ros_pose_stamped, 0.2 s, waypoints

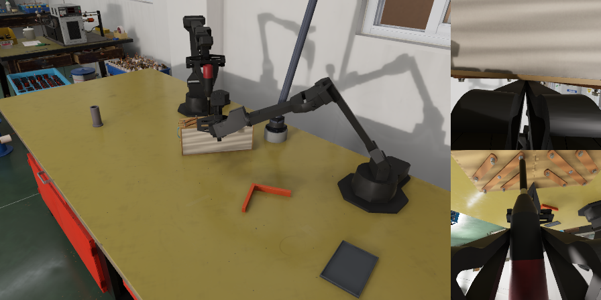R 259 -138 269, 39 64 -67, -85 52 0, 36. L 272 -75 135, -58 -75 -31, 79 -61 -1, 0. Camera 1002 781 664, -58 -64 -50, -74 67 1
right_pose: {position: {x: 0.2593, y: -0.1381, z: 0.2695}, orientation: {x: -0.445, y: 0.797, z: 0.202, w: 0.356}}
right_gripper: {position: 0.0358}
left_pose: {position: {x: 0.2717, y: -0.0748, z: 0.1346}, orientation: {x: 0.727, y: 0.359, z: -0.527, w: 0.255}}
left_gripper: {position: 0.0000}

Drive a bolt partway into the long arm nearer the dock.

right_pose: {position: {x: 0.2594, y: -0.1367, z: 0.2757}, orientation: {x: -0.447, y: 0.796, z: 0.203, w: 0.355}}
right_gripper: {position: 0.0258}
left_pose: {position: {x: 0.2718, y: -0.0747, z: 0.1346}, orientation: {x: 0.727, y: 0.360, z: -0.527, w: 0.255}}
